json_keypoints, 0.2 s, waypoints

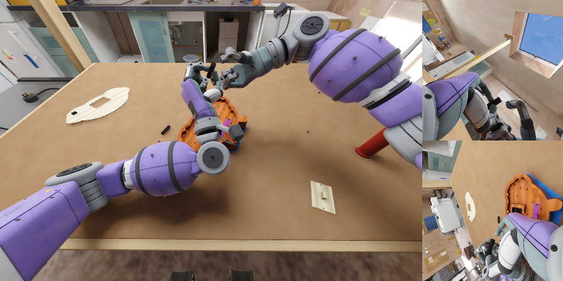R 563 -7 986, -43 89 14, 38 31 -87, 31, tips 16 15 107, 16 79 108, 7 43 74, -10 40 66. L 568 -1 988, 88 -41 25, -29 -87 -41, 1, tips 18 -34 106, 19 -56 108, 6 -44 65, -10 -42 58. Base. Head 0 50. Camera 204 0 1145, 64 0 -77, 0 -100 0
{"right": {"points": [614.1, -114.0, 969.8, 553.1, -14.7, 1008.2, 572.7, 1.3, 963.7], "thumb": [16.1, 15.0, 107.2], "index": [16.0, 78.9, 107.8], "middle": [6.7, 43.5, 73.7], "ring": [-9.8, 40.1, 66.0]}, "left": {"points": [462.5, 48.0, 957.1, 564.8, -10.0, 983.4, 570.7, 8.1, 991.9], "thumb": [18.3, -34.5, 106.5], "index": [18.9, -56.4, 107.7], "middle": [6.3, -44.3, 64.6], "ring": [-9.8, -41.9, 57.7]}, "base": [0.0, 0.0, 0.000], "head": [0.000, 0.871]}

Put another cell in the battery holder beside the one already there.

{"right": {"thumb": [15.5, 14.4, 106.3], "index": [16.0, 79.1, 107.9], "middle": [6.7, 43.6, 73.3], "ring": [-9.8, 40.0, 65.5]}, "left": {"points": [462.5, 48.0, 957.1, 564.9, -9.7, 983.6, 570.6, 7.8, 991.7], "thumb": [18.9, -39.3, 104.7], "index": [19.5, -52.4, 105.6], "middle": [6.3, -44.4, 64.6], "ring": [-9.8, -42.0, 57.6]}}
